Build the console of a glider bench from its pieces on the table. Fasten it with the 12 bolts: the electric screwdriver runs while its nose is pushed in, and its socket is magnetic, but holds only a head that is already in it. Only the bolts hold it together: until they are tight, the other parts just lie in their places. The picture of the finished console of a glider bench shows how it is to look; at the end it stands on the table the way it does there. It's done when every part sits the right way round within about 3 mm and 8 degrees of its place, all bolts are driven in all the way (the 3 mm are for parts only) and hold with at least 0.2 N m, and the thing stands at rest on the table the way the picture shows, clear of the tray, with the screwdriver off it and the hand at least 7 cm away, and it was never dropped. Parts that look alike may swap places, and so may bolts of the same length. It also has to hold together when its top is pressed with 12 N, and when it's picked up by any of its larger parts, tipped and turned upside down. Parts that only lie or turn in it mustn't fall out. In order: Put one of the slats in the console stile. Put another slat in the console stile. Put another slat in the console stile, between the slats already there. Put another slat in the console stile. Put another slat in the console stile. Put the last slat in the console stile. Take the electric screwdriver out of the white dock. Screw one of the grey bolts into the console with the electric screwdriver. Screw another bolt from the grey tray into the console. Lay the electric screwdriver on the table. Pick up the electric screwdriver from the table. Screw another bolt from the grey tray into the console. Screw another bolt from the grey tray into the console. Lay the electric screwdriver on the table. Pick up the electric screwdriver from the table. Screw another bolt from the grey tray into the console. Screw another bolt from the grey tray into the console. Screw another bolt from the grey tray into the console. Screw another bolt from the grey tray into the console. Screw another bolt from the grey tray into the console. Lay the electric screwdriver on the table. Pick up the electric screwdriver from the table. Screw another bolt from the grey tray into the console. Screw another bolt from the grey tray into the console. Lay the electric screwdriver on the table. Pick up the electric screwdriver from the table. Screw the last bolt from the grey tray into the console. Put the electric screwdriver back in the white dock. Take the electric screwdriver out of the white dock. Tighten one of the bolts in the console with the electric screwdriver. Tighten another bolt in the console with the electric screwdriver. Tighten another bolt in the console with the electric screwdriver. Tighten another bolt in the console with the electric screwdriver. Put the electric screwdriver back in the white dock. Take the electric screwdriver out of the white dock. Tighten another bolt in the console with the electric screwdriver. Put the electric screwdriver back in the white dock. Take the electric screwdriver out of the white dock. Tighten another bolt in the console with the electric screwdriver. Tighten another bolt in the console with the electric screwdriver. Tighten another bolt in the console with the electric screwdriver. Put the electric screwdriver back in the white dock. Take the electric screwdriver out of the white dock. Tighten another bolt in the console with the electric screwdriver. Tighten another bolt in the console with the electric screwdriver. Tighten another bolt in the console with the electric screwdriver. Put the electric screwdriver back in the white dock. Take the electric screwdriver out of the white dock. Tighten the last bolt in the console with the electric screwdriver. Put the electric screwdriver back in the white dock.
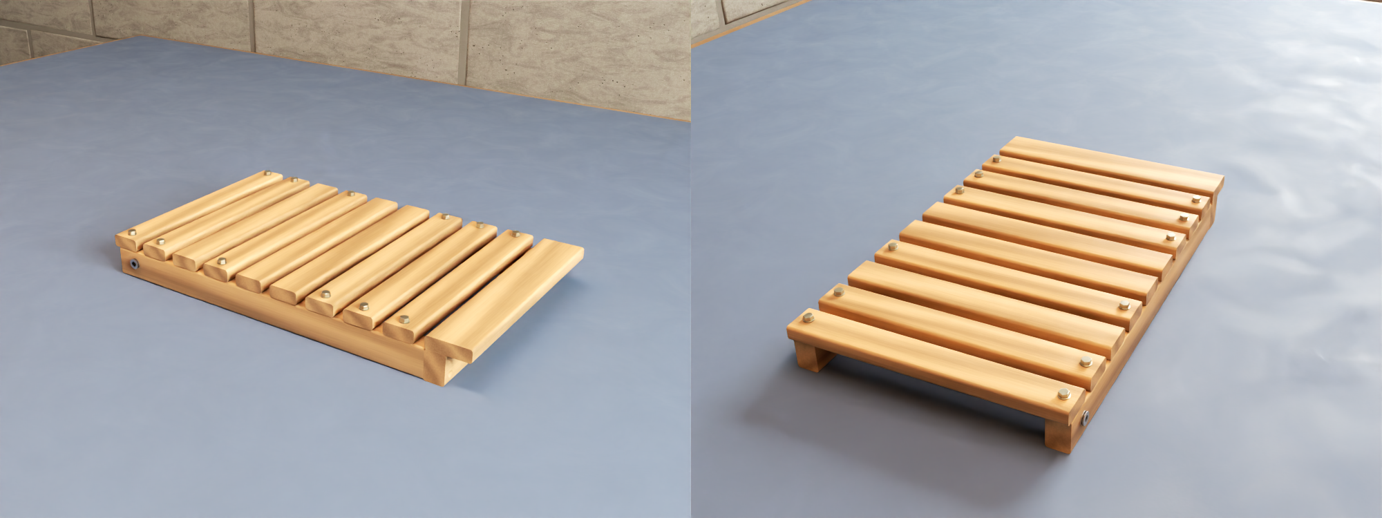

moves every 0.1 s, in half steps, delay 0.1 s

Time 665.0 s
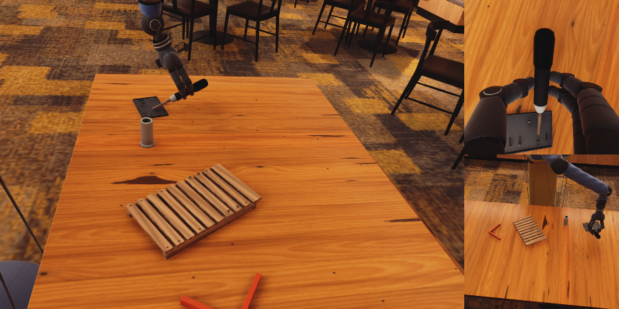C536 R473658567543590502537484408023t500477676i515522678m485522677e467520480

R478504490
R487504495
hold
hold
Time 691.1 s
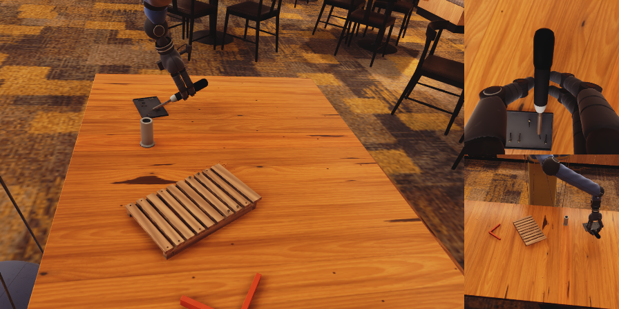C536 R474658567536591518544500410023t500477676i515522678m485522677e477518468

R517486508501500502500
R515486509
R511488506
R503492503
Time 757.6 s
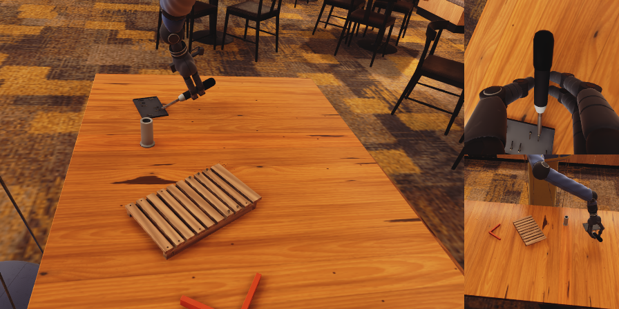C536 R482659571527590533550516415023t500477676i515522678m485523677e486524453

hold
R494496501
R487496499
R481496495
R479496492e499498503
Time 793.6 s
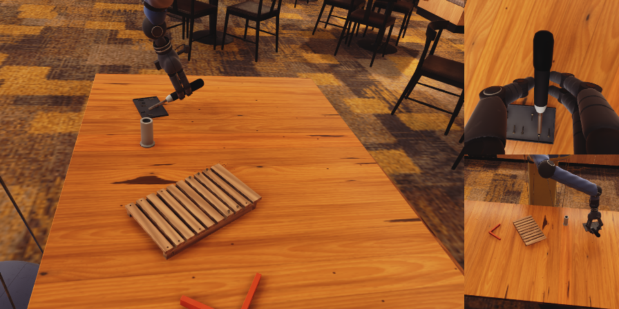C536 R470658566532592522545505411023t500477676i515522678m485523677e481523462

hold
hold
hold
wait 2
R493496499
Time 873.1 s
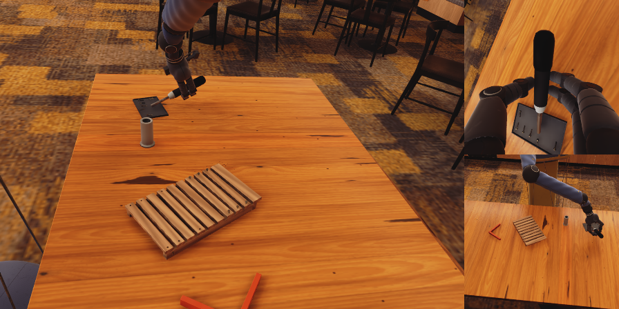C536 R472658572513585551554537424023t500477676i515522678m485522678e492529438

R481494491
R476498490
R477504492
R485504495
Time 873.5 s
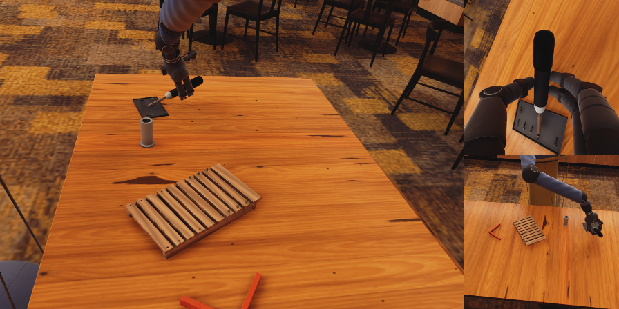C536 R469658570513585551554537424023t500477676i515522678m485522678e492530437

hold
R497496499498500501500
hold
hold
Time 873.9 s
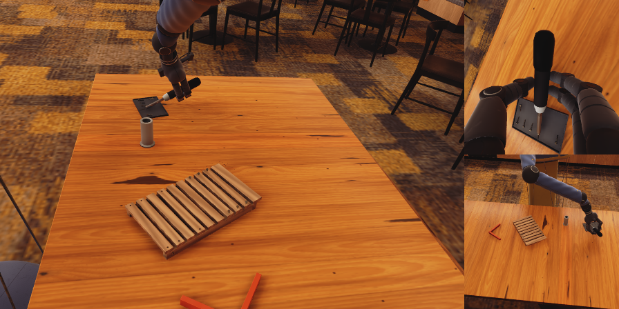C536 R468659570513585550554537424023t500477676i515522678m485522678e492530437

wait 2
R493496499
R490496498
R490500498
R493502499
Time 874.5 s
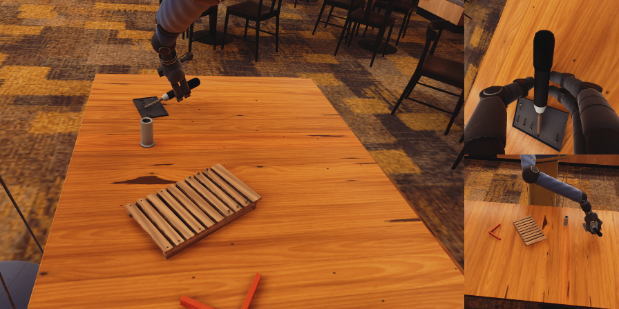C536 R467659570513585550554537424023t500477676i515522678m485522678e492530437

hold
R496496500
hold
R497496499
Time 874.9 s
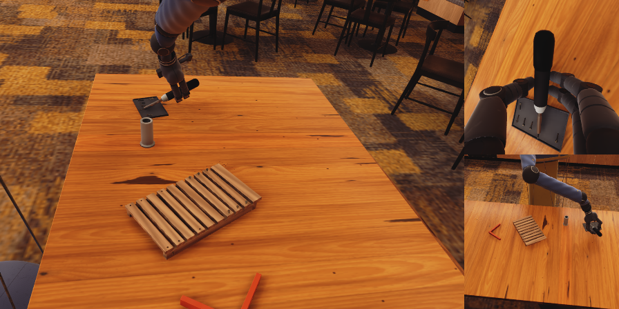C536 R466660569513585550554537424023t500477676i515522678m485522678e492531437

hold
hold
hold
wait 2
R496496500
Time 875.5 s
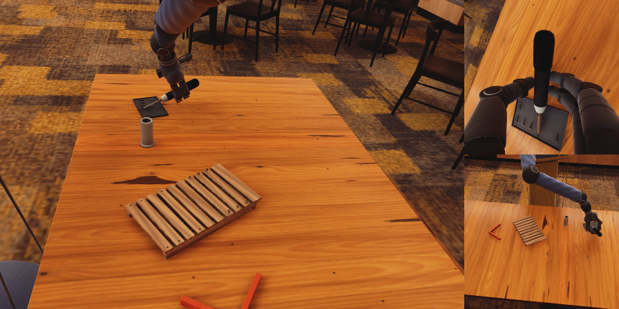C536 R466660569513585550554537424023t500477676i515522678m485522678e492531437

hold
hold
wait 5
R498496501
R503494503
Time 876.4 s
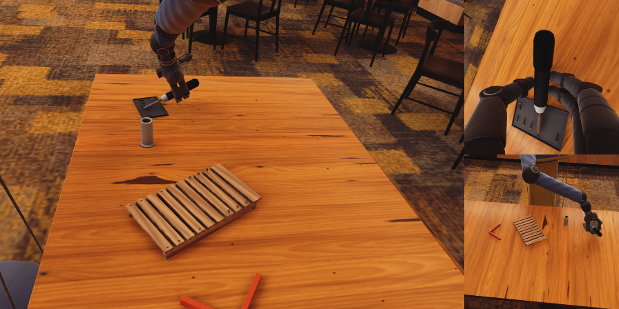C536 R466660569513585550554537424023t500477676i515522678m485522678e492531437

R514492507504498500500
R524488511508496503500
R526490511511496506500
R521490508514496507500
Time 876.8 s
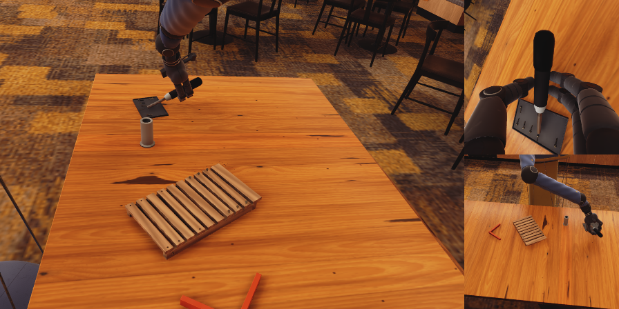C536 R470659571510584554554541427023t500477676i515522678m485522678e493531435

R512492502510496504500
hold
hold
hold
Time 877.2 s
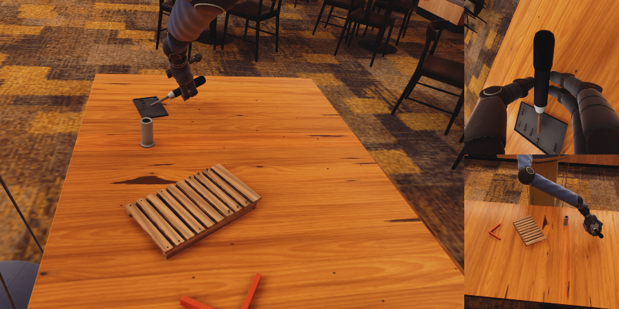C536 R472658572507581559555546430023t500477676i515522678m485522678e494532431

hold
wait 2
R498496501
hold
hold
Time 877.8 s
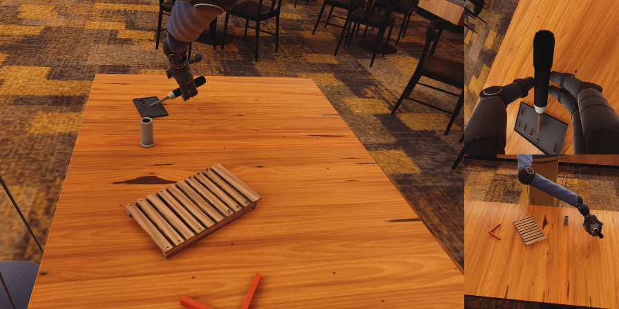C536 R473658572507581559555546430023t500477676i515522678m485522678e494532430

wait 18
R497496499
R489494494
R478494490
R476498490
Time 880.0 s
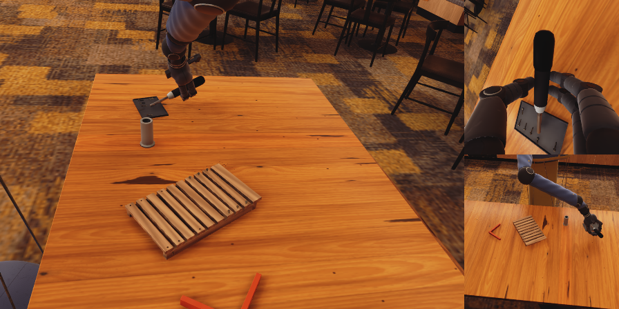C536 R470658571507581559555546430023t500477676i515522678m485522678e495532430

R479504492
R485504495
hold
hold
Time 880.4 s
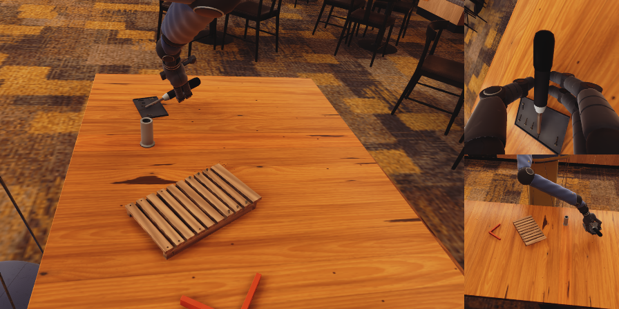C536 R468659570507581559555546430023t500477676i515522678m485522678e494534429

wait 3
R497496499
R494496496
R491498495
R492500497
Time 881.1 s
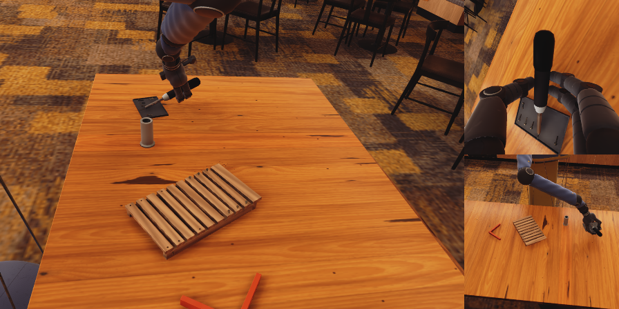C536 R467659569507581559555546430023t500477676i515522678m485522678e494534429

R493502499
hold
R496498500
hold
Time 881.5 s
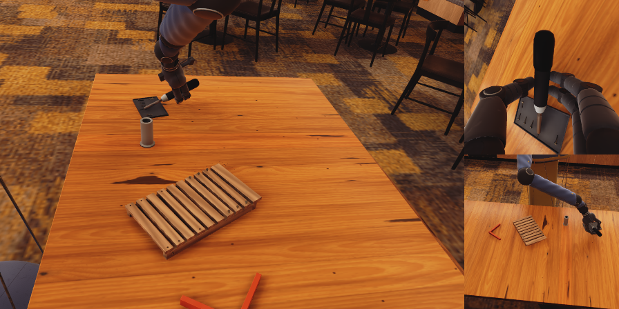C536 R467660569507581559555546430023t500477676i515522678m485522678e494534429

hold
hold
hold
hold
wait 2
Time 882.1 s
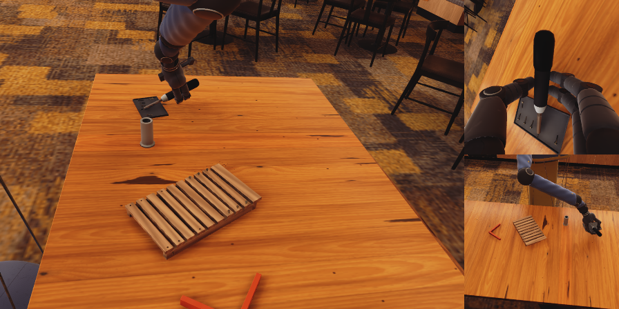C536 R466660569507581559555546430023t500477676i515522678m485522678e494534429

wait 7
R496496500
hold
R495496498
hold
hold
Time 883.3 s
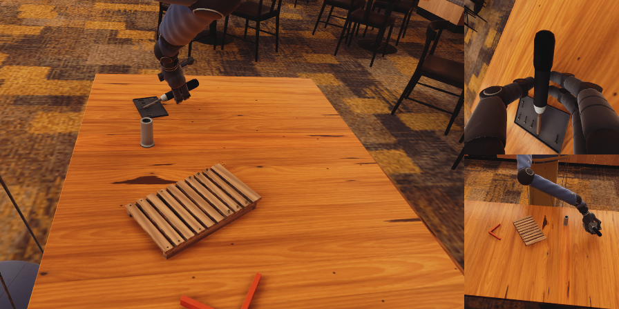C536 R466660569507581559554546430023t500477676i515522678m485522678e494534429

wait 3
R498496501
R503494503e500496504
R509492507503498501500
R520490511508496503500
R526492511510496504500
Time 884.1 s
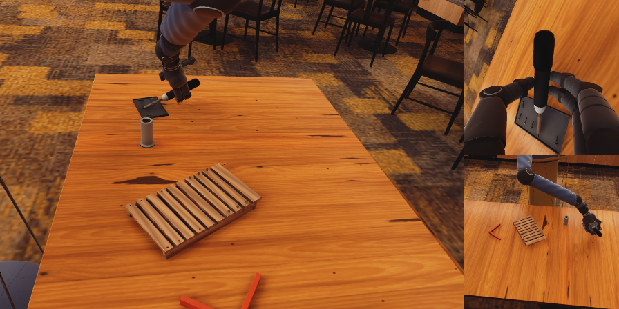C536 R468660570505580560555548431023t500477676i515522678m485522678e495534428

R523490508513494505500
R515490505513494505500
R507492501
hold
